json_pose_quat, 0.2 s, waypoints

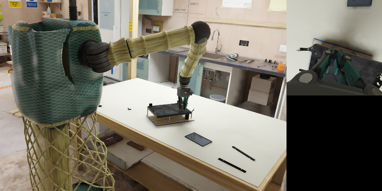R 726 -286 116, -1 -4 -100, -92 39 0, 13. Base. Camera -679 -1275 800, 67 66 -34, 71 -70 4
{"arm": {"position": [0.726, -0.286, 0.116], "rotation": [0.014, 0.552, -0.834, 0.012], "gripper": 0.013}, "base": [0.000, 0.000, 0.000]}

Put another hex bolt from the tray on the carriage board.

{"arm": {"position": [0.725, -0.287, 0.118], "rotation": [0.015, 0.553, -0.833, 0.012]}}
